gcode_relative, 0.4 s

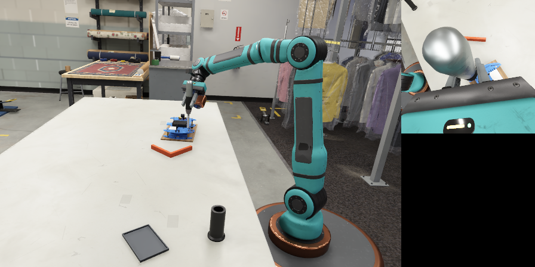R 530 -364 184, 37 63 -68, 86 -51 0, 32. Base. Camera 689 991 534, -16 -93 -34, -99 15 5

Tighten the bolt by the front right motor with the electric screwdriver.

G91 G1 X-0.9 Y0.9 Z-2.6 A0.0 B0.0 C0.0 S0.2
